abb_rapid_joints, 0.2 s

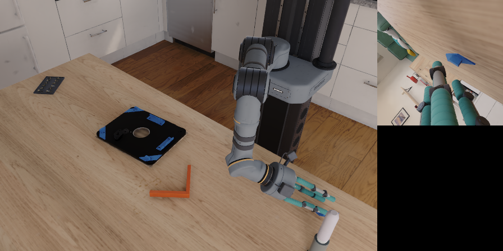R joints -11 -19 73 99 61 77 -101, 378 429 813, -49 76 -43, 21 -37 -90, 38. Torso joints 738. Base. Camera 1125 555 1651, -56 -52 -64, -68 74 0
MoveAbsJ [-10.6,-18.9,73.2,98.5,61.5,77.2,-101.4], vmax, fine, tool0;
g_MoveTo 37.7;
Set_torso [737.6];
Set_base [0.0,0.0,0.0];

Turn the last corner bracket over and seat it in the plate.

MoveAbsJ [-13.4,-19.2,66.2,100.0,58.4,67.3,-88.7], vmax, fine, tool0;
Set_base [0.0,-0.2,0.0];
